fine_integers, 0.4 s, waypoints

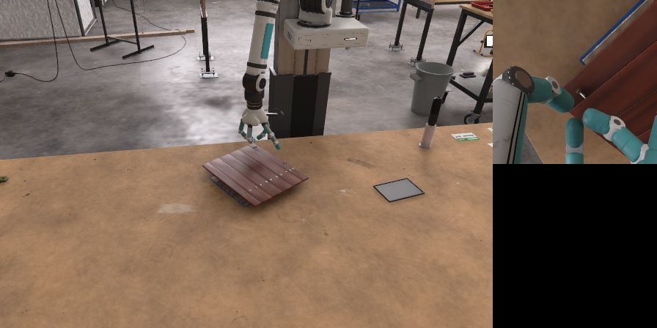R 412 -310 68, 0 3 -100, 37 -93 -3, 16, tips 0 -16 132, 113 -36 129, 9 13 133, -10 12 132, -113 -37 129. Base. Camera 1742 -529 864, -82 11 -56, 14 99 0
41177,-30989,6761,-30590,-5877,-27,1553,0,-1582,13249,11293,-3645,12884,921,1281,13255,-954,1246,13218,-11316,-3660,12890,0,0,0

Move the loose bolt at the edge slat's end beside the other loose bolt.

41574,-30652,3508,-30480,-6710,65,1577,0,-1587,13245,11373,-3664,12913,990,1247,13232,-976,1262,13236,-11325,-3656,12914,-2,3,1
